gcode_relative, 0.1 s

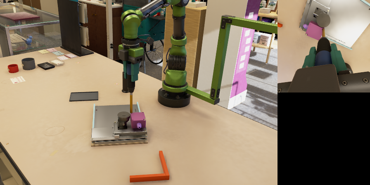R 348 61 246, -1 1 -100, 3 -100 -1, 32. Camera 991 820 658, -60 -67 -44, -75 66 2

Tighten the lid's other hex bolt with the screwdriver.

G91 G1 X-0.8 Y-0.5 Z-0.7 A0.0 B0.0 C0.0 S21.5
